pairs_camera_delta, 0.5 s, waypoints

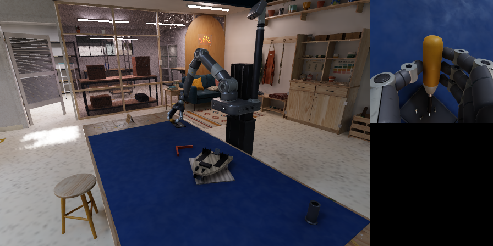R -104 -20 1885, -37 92 -14, -88 -30 37, 28, tips 0 -26 175, 30 25 177, 0 25 178, -30 25 178. Base. Camera 690, -2 -94 -33

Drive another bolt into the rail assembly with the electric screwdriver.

position x=+6 y=-11 z=+29 grip=-15 thumb thumb_x=+0 thumb_y=+24 thumb_z=-10 index index_x=+0 index_y=-12 index_z=-3 middle middle_x=+0 middle_y=-12 middle_z=-3 ring ring_x=+0 ring_y=-11 ring_z=-3 | base forward=+0 left=+0 turn_left=+0.0
